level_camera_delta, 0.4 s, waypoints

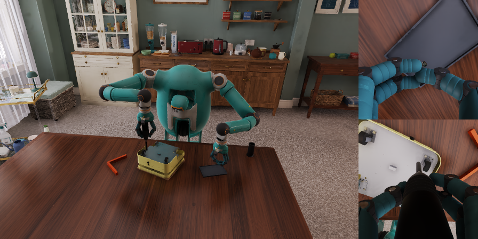R -181 688 1149, -2 100 0, -100 -2 1, 21, tips 0 -19 146, 12 22 146, -12 16 146. L 240 869 1124, -1 100 -1, -83 0 56, 0, tips 0 5 129, 12 -4 130, -12 -4 130. Base. Camera 922, 0 46 89, 100 -1 0

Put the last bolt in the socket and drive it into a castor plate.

R605492540501500500485t500530484i500471485m500480491 L399462494474506548500t500498499i500502499m500502499 B500500500
